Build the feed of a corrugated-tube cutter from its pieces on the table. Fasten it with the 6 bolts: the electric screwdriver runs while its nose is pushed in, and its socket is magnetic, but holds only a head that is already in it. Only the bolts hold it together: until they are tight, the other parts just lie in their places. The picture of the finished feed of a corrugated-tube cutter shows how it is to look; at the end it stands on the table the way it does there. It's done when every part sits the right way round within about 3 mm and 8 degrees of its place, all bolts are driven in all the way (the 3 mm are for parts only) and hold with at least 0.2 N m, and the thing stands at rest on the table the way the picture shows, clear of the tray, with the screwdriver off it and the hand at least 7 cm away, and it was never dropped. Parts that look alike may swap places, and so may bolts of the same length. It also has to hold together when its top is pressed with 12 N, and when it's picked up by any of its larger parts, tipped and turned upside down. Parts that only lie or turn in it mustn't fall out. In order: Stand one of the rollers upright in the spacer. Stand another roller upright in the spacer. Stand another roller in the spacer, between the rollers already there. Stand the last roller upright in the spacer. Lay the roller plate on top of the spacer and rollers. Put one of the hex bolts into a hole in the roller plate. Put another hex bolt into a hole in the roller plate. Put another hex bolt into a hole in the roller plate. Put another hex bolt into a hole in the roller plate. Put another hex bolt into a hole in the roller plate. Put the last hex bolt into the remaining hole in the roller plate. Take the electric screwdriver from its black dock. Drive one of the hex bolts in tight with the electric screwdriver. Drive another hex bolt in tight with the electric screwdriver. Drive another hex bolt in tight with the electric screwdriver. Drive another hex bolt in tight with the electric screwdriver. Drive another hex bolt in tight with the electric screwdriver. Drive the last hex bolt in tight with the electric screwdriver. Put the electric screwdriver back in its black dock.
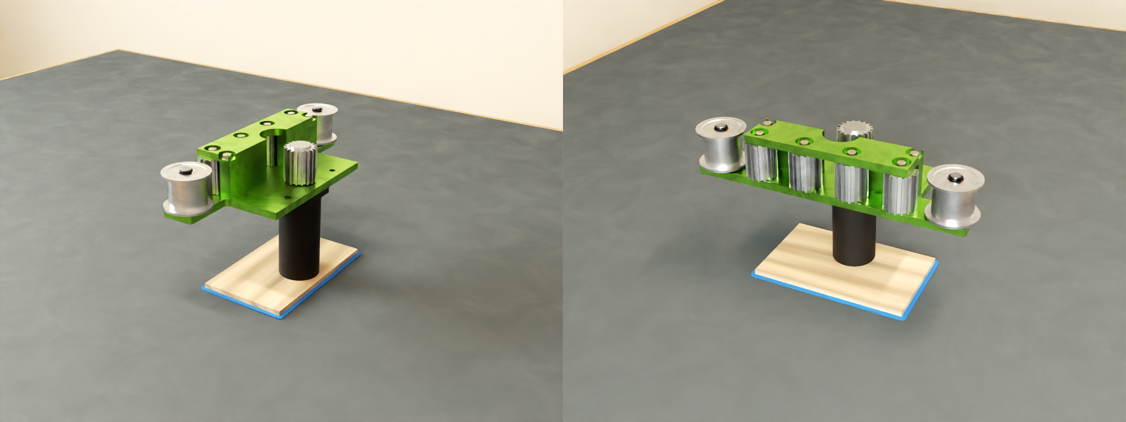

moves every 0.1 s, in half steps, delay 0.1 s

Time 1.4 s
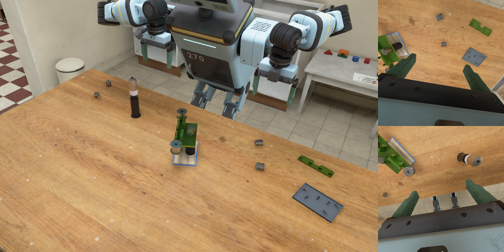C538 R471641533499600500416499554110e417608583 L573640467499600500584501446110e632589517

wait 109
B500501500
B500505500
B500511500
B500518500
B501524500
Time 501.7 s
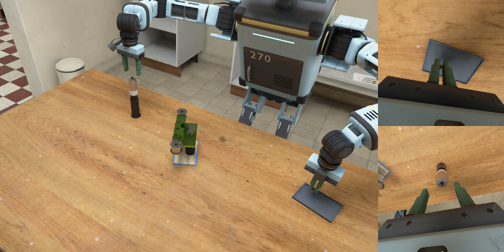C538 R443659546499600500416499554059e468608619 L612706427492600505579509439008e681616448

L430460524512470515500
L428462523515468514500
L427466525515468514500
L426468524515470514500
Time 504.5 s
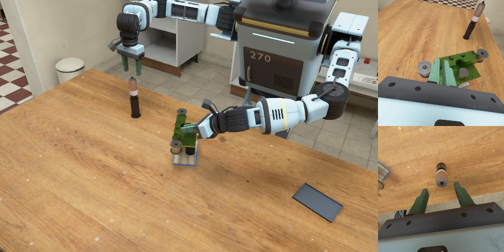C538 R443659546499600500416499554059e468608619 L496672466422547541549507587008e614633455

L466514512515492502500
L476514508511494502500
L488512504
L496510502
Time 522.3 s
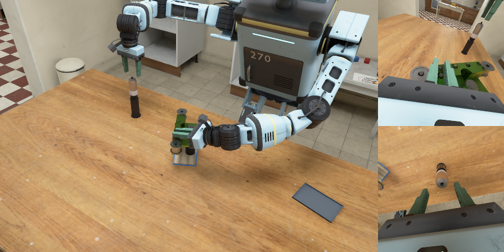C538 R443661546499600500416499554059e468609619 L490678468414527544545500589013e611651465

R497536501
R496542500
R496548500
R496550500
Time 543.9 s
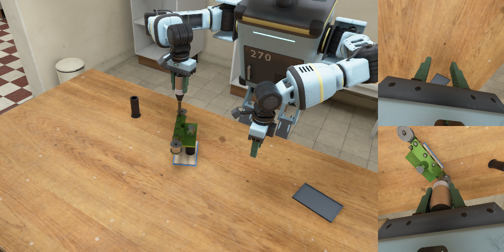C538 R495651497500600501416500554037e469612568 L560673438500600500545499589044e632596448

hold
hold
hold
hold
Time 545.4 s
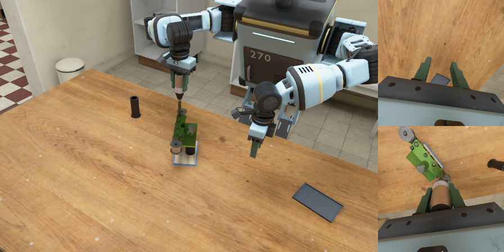C538 R495646496500600501416500554037e469611565 L559673438500600500545500589044e633595448

R496498462
R496494462
R498504470
R497504482
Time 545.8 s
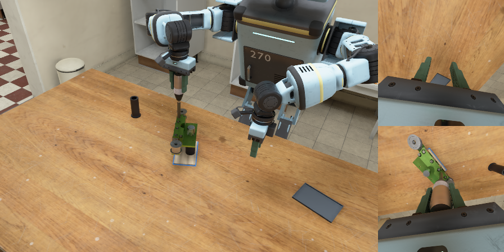C538 R494646489500600501416500554037e472609559 L559673438500600501545499589044e633596448

R498504492
hold
R500500500
hold
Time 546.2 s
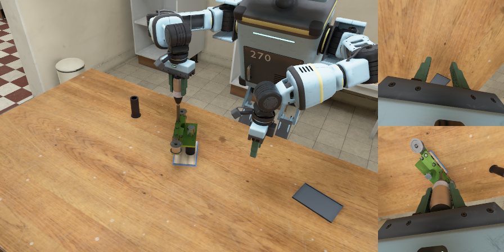C538 R494647487500600501416500554037e472610558 L559673438500600501545499589044e633596448

hold
hold
R500500500
hold
R500498500
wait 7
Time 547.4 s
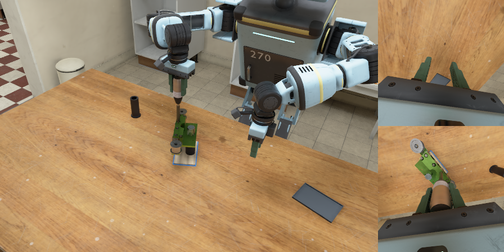C538 R493647487500600501416500554037e472610558 L559673438500600501545499589044e633596448

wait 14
R500500500
R500506500
R500514500499500502500
R500518500
R500520500
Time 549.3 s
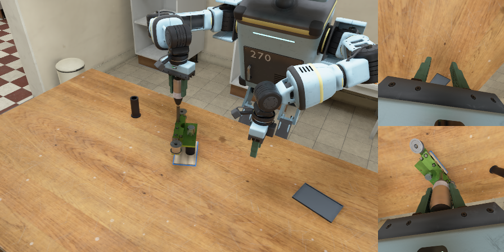C538 R494649487500600500416499554037e472611559 L560673438500600500545499589044e633596448

hold
R500514500
hold
R502512501
hold
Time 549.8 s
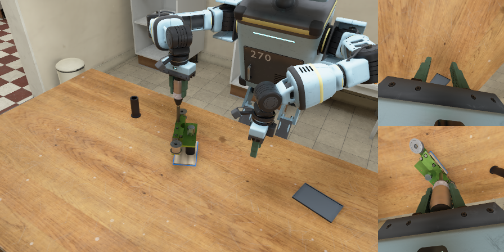C538 R494649487499600500416499554037e472611559 L560673438500600501545499589044e632596448

hold
hold
hold
R500514500
hold
hold
R500512500
hold
hold
hold
R500514500
hold
hold
hold
hold
R500512500
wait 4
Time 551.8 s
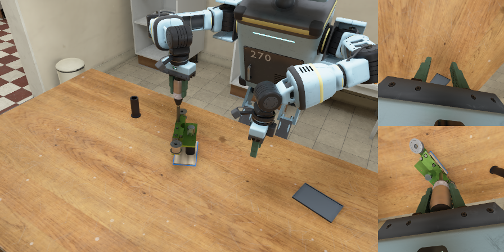C538 R494649487499600500416499554037e472611559 L560673438500600500545499589044e633596448

hold
R502514501
hold
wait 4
Re505550492
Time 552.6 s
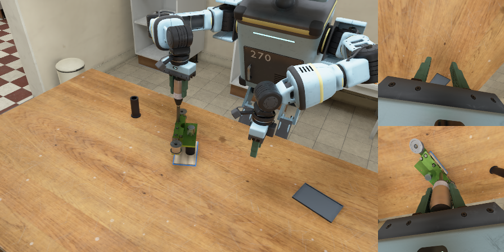C538 R494649487499600500416499554037e472611559 L560673438500600500545499589044e633596448

R500512500
R498512499
R499512497
R501512498
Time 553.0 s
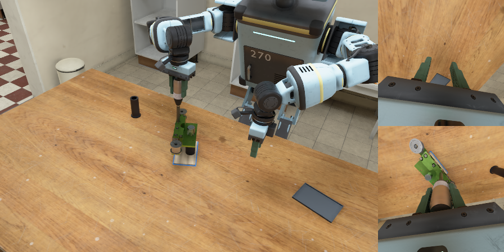C538 R494649487499600500416499554037e473616557 L560673438500600501545499589044e632596448

R503512499
R503512502
hold
R501512503
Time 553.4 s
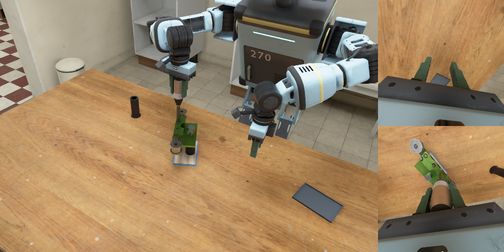C538 R494649487499600500416499554037e473616558 L559673438500600501545499589044e632596448

R499514502
hold
R498514499
R501514498
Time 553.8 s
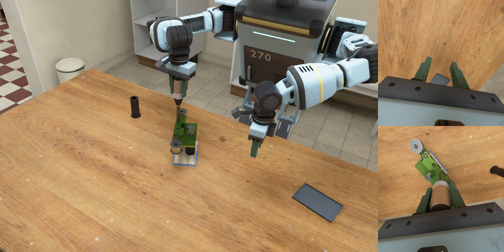C538 R494649487499600500416500554037e473616558 L560673438500600500545499589044e632596448

hold
hold
hold
hold
hold
R500512500
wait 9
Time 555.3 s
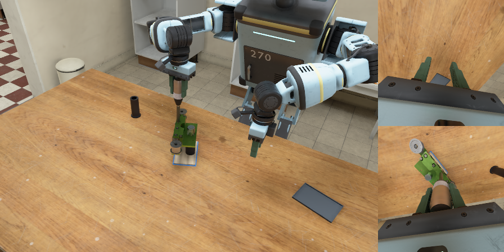C538 R494649487499600500416499554037e473616558 L560673438500600500545499589044e632596448

R499512497
R501512498
R503512499
hold
R503514502
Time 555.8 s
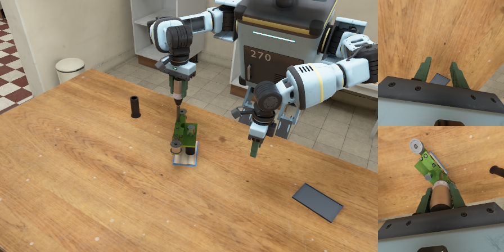C538 R494649487499600500416499554037e473616557 L559673438500600500545499589044e632596448

R501512503
hold
R499512502
R497514501
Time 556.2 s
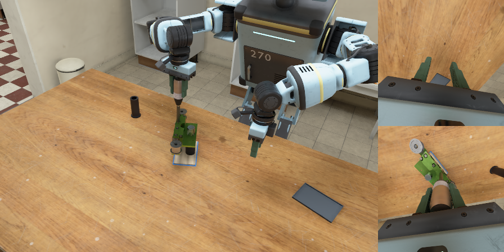C538 R494649487499600499416499554037e473616558 L560673438500600501545499589044e632596448

R498514499
R501514498
R503514499
hold
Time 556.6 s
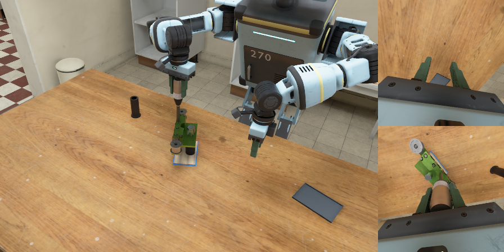C538 R494649487499600500416499554037e473616558 L560673438500600500545499589044e632596448

hold
hold
R500512500
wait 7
Re505526496
hold
